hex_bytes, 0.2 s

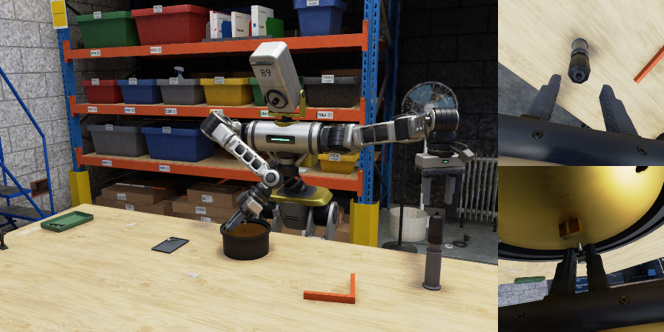R -75 509 1324, -69 72 -11, 17 1 -98, 13. L 482 352 1070, 0 100 0, -100 0 -9, 50. Base. Camera 602, -1 23 97, 100 3 0

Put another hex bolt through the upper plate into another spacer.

81F7F8816800800800FFF8008008008008008008C6800800800
